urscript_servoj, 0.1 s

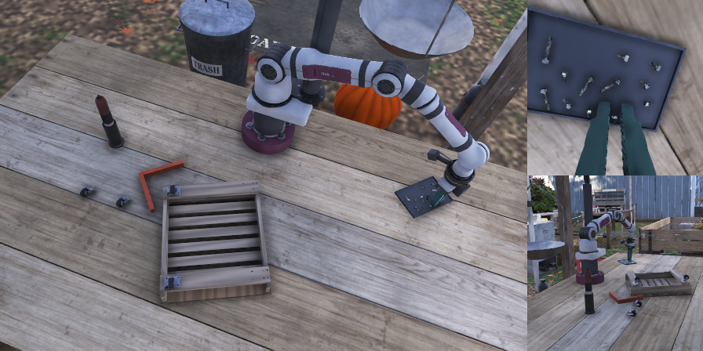R joints -81 67 54 -11 66 6, 58 552 17, -9 6 -99, -80 59 11, 11. Camera 806 200 986, -54 -13 -83, -33 94 7
servoj([-1.4218, 1.1719, 0.9485, -0.1966, 1.1468, 0.1115])
rq_move(221)

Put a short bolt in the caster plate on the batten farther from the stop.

rq_move(255)
